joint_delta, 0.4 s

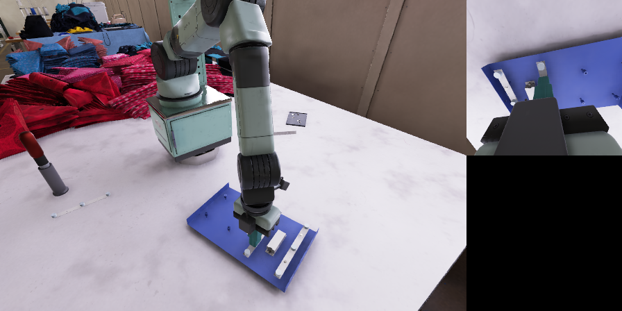R joints -4 59 -14 96 26 29 46, 506 -82 49, 0 0 -100, -95 -31 0, 0. Camera 772 -308 553, -69 44 -58, 56 83 -3

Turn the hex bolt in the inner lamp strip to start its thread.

R432522404500651535839500
